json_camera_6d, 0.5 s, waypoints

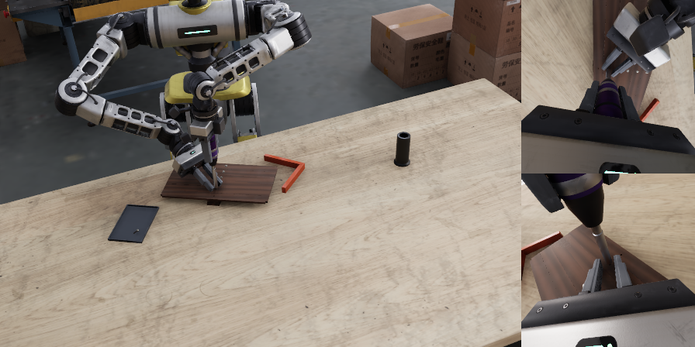R -132 30 1849, 65 73 -23, -71 46 -54, 22. L -135 -54 1777, 7 81 59, 34 -57 74, 33. Base. Camera 1139, -7 -81 -59
{"right": {"position": [-0.132, 0.030, 1.849], "rotation": [0.290, -0.511, -0.809, -0.706, 0.457, -0.541], "gripper": 0.022}, "left": {"position": [-0.135, -0.054, 1.777], "rotation": [-0.938, -0.146, 0.315, 0.340, -0.575, 0.745], "gripper": 0.033}, "base": [0.000, 0.000, 0.000]}

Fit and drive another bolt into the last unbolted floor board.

{"right": {"position": [-0.133, 0.032, 1.850], "rotation": [0.293, -0.507, -0.810, -0.707, 0.456, -0.541], "gripper": 0.022}, "left": {"position": [-0.133, -0.048, 1.780], "rotation": [-0.938, -0.144, 0.314, 0.338, -0.575, 0.745], "gripper": 0.015}, "base": [0.000, 0.000, 0.000]}
